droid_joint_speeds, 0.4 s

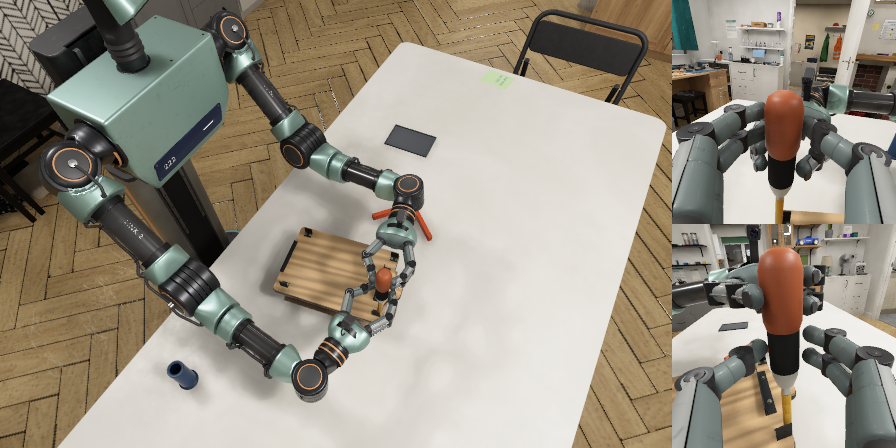R joints 46 6 41 93 -87 -3, 666 -68 208, 13 99 -2, 99 -13 0, 32, tips 0 -24 145, 12 25 147, -12 25 147. L joints 40 -7 58 83 -74 9, 667 -55 254, 21 -98 2, -98 -21 1, 27, tips 0 22 145, 12 -22 146, -12 -22 146. Torso joints 671. Base. Camera 831 -444 1088, -32 46 -83, 86 51 -5

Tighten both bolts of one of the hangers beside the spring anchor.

[-0.01, 0.00, 0.04, 0.00, 0.00, 0.03, 0.65, 0.000, -0.011, 0.000, 0.000, 0.005, 0.000, 0.000, 0.005, 0.000, 0.00, 0.00, 0.02, -0.01, 0.00, 0.02, 0.90, 0.000, 0.000, 0.000, 0.000, 0.000, 0.000, 0.000, 0.000, 0.000, 0.000, 0.000, 0.000, 0.000]
